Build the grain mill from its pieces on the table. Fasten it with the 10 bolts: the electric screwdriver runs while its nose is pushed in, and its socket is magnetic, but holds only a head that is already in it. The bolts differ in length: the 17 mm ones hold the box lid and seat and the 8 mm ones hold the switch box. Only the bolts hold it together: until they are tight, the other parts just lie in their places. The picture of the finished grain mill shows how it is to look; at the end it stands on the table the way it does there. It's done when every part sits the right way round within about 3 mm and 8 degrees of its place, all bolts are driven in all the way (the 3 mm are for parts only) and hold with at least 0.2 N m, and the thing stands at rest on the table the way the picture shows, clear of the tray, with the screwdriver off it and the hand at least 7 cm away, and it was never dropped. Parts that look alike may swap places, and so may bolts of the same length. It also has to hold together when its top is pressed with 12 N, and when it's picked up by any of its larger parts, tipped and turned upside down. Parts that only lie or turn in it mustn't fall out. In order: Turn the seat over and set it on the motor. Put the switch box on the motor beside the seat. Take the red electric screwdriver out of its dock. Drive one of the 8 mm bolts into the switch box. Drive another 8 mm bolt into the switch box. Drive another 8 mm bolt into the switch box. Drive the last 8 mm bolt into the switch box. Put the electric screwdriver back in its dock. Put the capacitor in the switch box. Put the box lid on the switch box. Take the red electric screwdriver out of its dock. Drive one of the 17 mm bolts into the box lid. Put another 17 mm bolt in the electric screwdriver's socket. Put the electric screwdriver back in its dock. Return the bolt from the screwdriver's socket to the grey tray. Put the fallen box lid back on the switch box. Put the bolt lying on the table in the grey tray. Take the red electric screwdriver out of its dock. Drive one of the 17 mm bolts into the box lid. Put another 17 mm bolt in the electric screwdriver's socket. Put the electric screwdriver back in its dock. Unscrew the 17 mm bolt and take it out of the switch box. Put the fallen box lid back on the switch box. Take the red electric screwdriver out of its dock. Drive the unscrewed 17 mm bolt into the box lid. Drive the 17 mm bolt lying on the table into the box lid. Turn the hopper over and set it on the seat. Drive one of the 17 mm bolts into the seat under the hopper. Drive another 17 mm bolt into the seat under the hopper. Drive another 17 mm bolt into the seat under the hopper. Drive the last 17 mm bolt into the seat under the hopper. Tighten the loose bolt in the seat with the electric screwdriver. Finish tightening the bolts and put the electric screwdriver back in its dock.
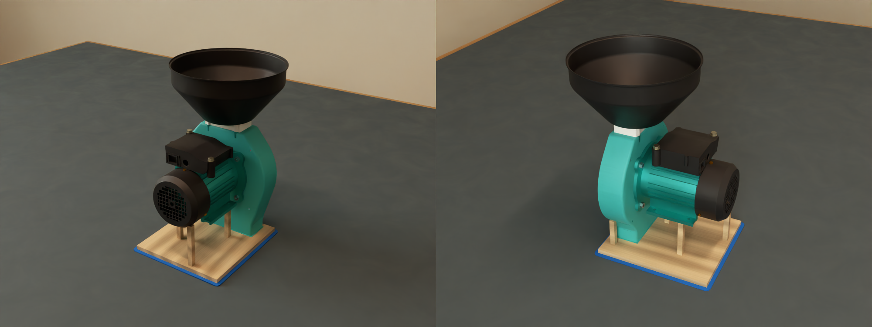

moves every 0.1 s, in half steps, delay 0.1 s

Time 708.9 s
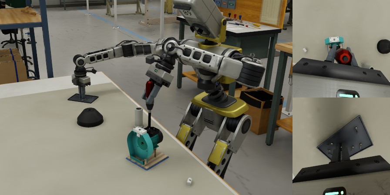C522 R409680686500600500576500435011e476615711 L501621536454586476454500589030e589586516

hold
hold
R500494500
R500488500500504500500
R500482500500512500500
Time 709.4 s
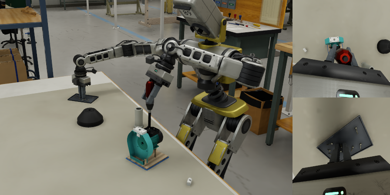C522 R409680686500600500576500435011e476615711 L501621536454586476454500589030e589586516

R500480500500522500500
R500478500500536500500
R500478500500546500500
R502482502500554500500
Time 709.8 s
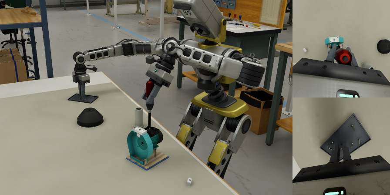C522 R409675686500600500560500420011e476613712 L501621536454586476454500589030e589586516

R502486504500558500500
R502488504500558500500
R502488502500558500500
R500490500500558500500
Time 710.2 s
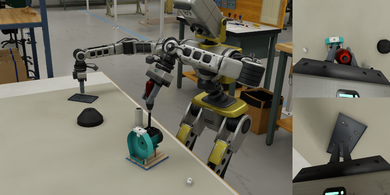C522 R410672687500600500525500403011e476612713 L501621536454586476454500589030e589586516

R500492500500558500500
R500494502500560500500
R502494502500560500500
R502494502500558500500
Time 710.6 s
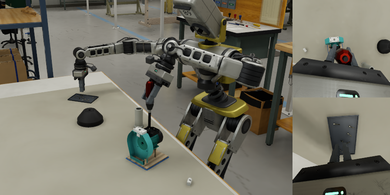C522 R410670687500600501474501403011e477611713 L501621536454586476454500589030e589586516

R500496502500558500500
R500496504500558500500
R502496502500558500500
R502496502500558500500
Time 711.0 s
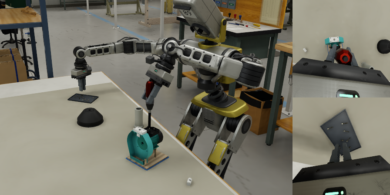C522 R410669688500600501439501421011e477611714 L501621536454586476454500589030e589586516

R500498502500558500500
R500498502500560500500
R502500502500560500500
R502500502500558500500
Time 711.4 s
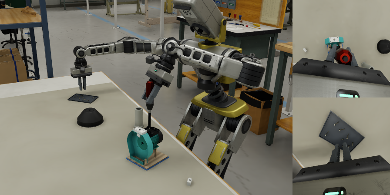C522 R410668688501600501408501461011e477610714 L501621536454586476454500589030e589586516

R500500502500558500500
R500502502500558500500
R500506502500558502500
R500508502500558502500
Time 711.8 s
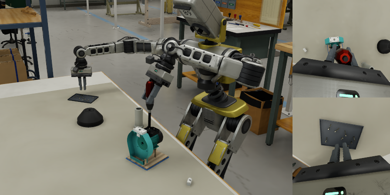C522 R411669688501600501400501505011e477610714 L501621536454586476454500589030e589586516

R502508502500556500500
R502508502498550500500e500492502
R500508500498542500497
R500506500500528500500
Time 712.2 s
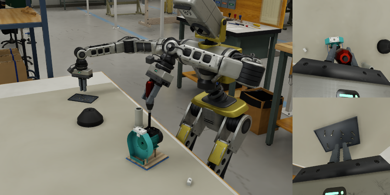C522 R411670689500600500410500544009e478609715 L501621536454586476454500589030e589586516

R500506500500516500503
hold
R500498502
hold
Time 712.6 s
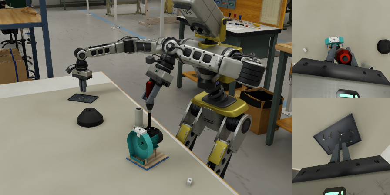C522 R411671689500600500416500554008e478610715 L501621536454586476454500589030e589586516

hold
hold
hold
hold
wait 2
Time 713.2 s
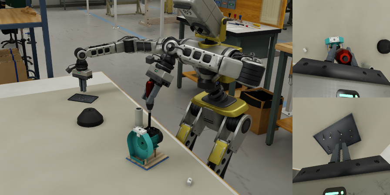C522 R411671689500600500416500554008e478609715 L501621536454586476454500589030e589586516

hold
hold
hold
hold
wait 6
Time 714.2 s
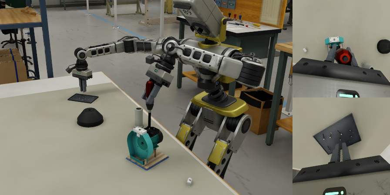C522 R411671689500600500416500554008e478610715 L501621536454586476454500589030e589586516

hold
hold
hold
hold
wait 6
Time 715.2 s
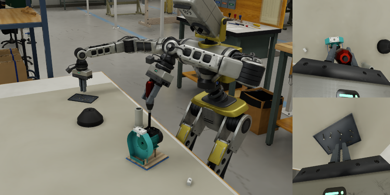C522 R411671689500600500416500554008e478610715 L501621536454586476454500589030e589586516

hold
hold
hold
hold
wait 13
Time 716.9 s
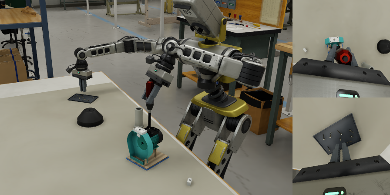C522 R411671689500600500416500554008e478610715 L501621536454586476454500589030e589586516

hold
hold
hold
hold
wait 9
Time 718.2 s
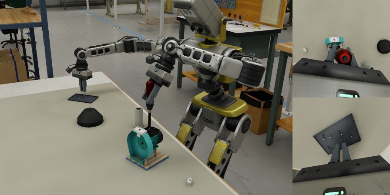C522 R411671689500600500416500554008e478610715 L501621536454586476454500589030e589586516

hold
hold
hold
hold
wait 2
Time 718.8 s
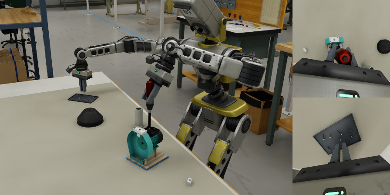C522 R411671689500600500416500554008e478610715 L501621536454586476454500589030e589586516

hold
hold
hold
hold
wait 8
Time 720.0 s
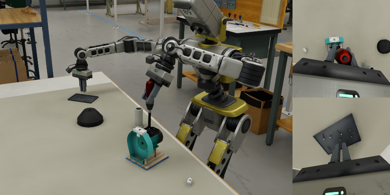C522 R411671689500600500416500554008e478610715 L501621536454586476454500589030e589586516

hold
hold
hold
hold
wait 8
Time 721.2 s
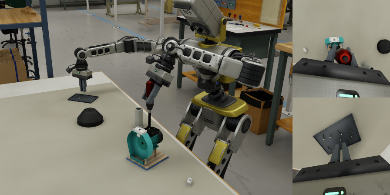C522 R411671689500600500416500554008e478610715 L501621536454586476454500589030e589586516

hold
hold
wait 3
R502508500500504500500 L500500500
R502520498502508500500 L502504502
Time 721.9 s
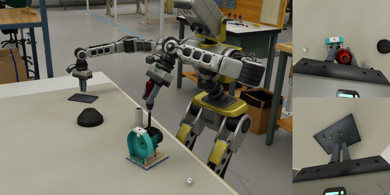C522 R411672689500600500416500555008e478610715 L501621536454586476454500589030e589586516

R502526498502508500500 L502508502
R502528500500506500500 L500508500
R500526500500504500500 L500506500
R500520500 L500504500
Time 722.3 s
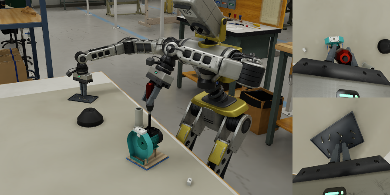C522 R411678689500600501419500559008e477612714 L501623536454586476454500589030e589587515

R500514500
R500510500
R500508500
hold
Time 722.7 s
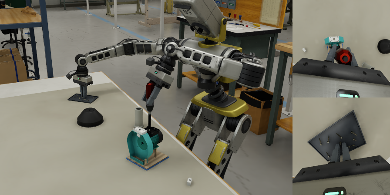C522 R411680689500600501419500559008e477613713 L501623536454586476454500589030e589587515

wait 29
L500502500
L500498500
L500496500
L500496500
L500496500
hold
L500500498
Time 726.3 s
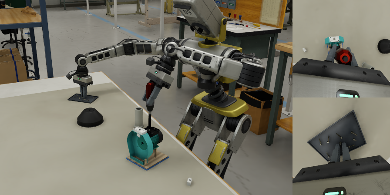C522 R411680689500600501419500559008e477613714 L501622536454586476454500589030e589587515

L500504500
L502504500
L502502500
hold
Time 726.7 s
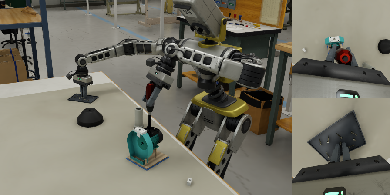C522 R411680689500600501419500559008e477613714 L501623536454585476454500589030e589587515

hold
hold
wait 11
R500500500500500500497
L500502502
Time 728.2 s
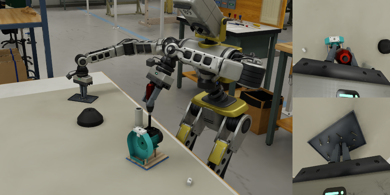C522 R411680689500600501419500559002e477613714 L501623536454585476454500589030e589587515

L500506502
L500510502
L502512500
L502514500
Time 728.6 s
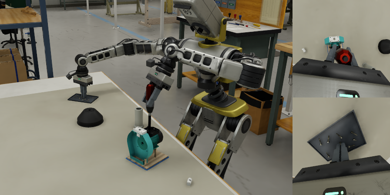C522 R411680689500600501419500559002e477613714 L501624536454585476454500589030e589588515

R500502498500500500496 L500514500
hold
hold
R500500500500500500509
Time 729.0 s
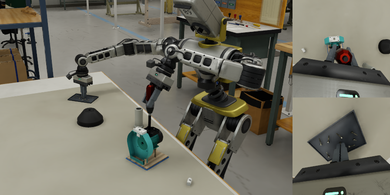C522 R411680689500600501419500559001e477613713 L501625536453585476454500589030e589588515

hold
hold
R500498500500500500509
R500492500 L500512500
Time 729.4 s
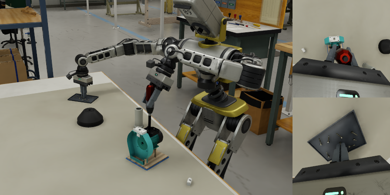C522 R411680689500600501419500559002e477613714 L501625536454585476454500589030e589588515

R500482500
R500470498
R500468498
R498476500
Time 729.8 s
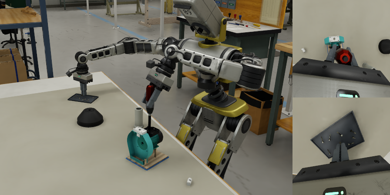C522 R411675689500600501419500559002e478610715 L501625536454585476454500589030e589588515

R498486500
L502512500
hold
hold
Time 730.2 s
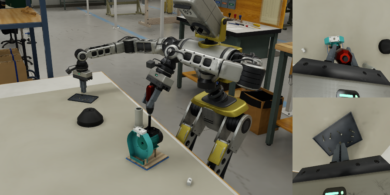C522 R411673689500600501419500559002e478610715 L501625536453585476454500589030e590588515

L500510500
hold
hold
hold
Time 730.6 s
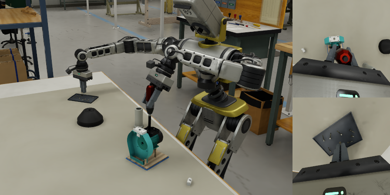C522 R411673689500600501419500559002e478610715 L501625536454585476454500589030e589588515

R500500500
hold
hold
hold
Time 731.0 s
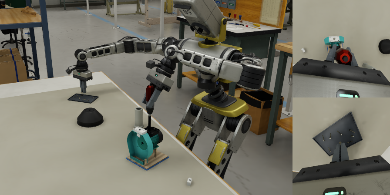C522 R411673689500600501419500559002e478610715 L501625536454585476453500588030e589588515

hold
hold
hold
hold
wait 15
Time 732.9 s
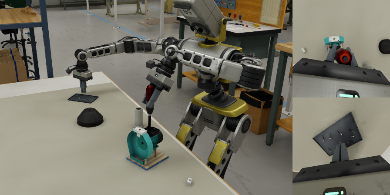C522 R411673689500600501419500559002e478610715 L501625536454585476454500589030e589588515

hold
hold
hold
hold
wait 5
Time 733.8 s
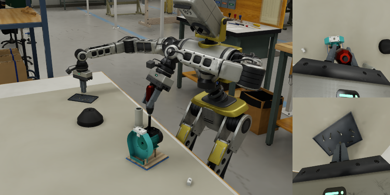C522 R411673689500600501419500559002e478610715 L501625536454585476454500589030e589588515

hold
hold
hold
hold
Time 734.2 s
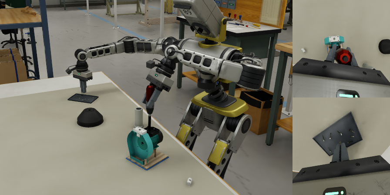C522 R411673689500600501419500559002e478610715 L501625536454585476454500589030e589588515

hold
hold
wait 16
R502500496
R507498487498498498500 L500506500
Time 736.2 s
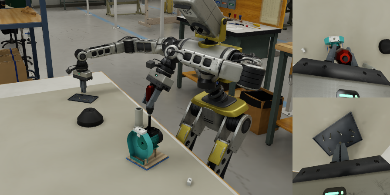C522 R411673689500600501419500559002e478610715 L501625536454585476454500589030e589588515

R513494474493494495500 L500500500
R521490455489488493500 L500490502
R529486436485484492500 L498480502
R535480421481480490500 L489460507
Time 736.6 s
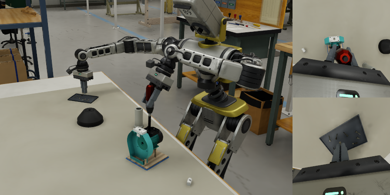C522 R414672683503600496416505554002e478610715 L501625536454585476454500589030e589588515

R540478413479480490500 L477452511
R542480410479480490500 L462450517
R544480412477478491500 L450448522
R542482412475478493500 L441446527e444464537
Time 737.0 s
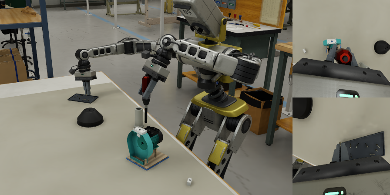C522 R424666661513597480409519537002e476613712 L495614539454586476454500589030e580582520

R542482412475480493500 L437448528
R542480412477480493500 L437448528
R542478412475480495500 L439452527
R540478411475480495500 L446462524
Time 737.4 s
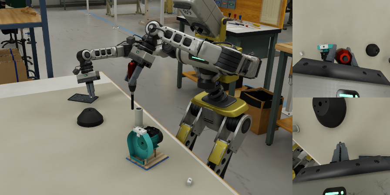C522 R433662642522591466406529517002e474618708 L481602545455586476454500589030e567575530

R540478411475480495500 L458476519
R542476410473482497500 L471492511
R542476412474482499500e491522471 L485504506
R542476412472482499500 L494512503
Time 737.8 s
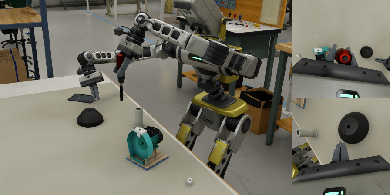C522 R441658624530584454406533500002e473623702 L473598549455586476454500589030e561574536

R540476415471484497500 L498510500
R540476415472484499500 L500504500
R540478415472484501500
R540476415472486501500 L502500500
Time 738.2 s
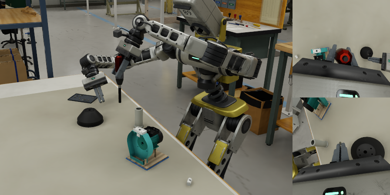C522 R451652602538571441408531478002e470631691 L472600549454586476454500589030e561575536

R540474415472486501500
R542476414470486502500
R542476414470488502500
R540474415470490502500
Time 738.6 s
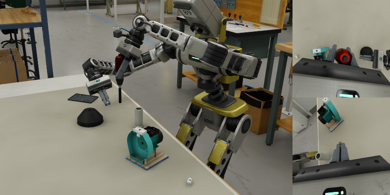C522 R461646583545557431411523461002e470637679 L472601549454586476454500589030e561575536

R540476415470490504500
R540476415470490504500
R539476417470492504500
R534476426472494505500
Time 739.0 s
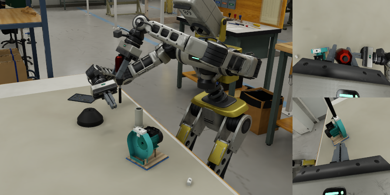C522 R469642566549544425414512451002e472642669 L472601549454586476454500589030e561575536

R527480438478496505500
R519488457486496502500
R511494477490498501500
R505496489
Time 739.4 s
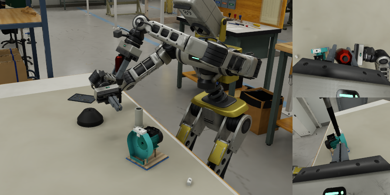C522 R475637552551532420416501446002e475645657 L472601549454586476454500589030e561575536

R502498498
hold
hold
hold
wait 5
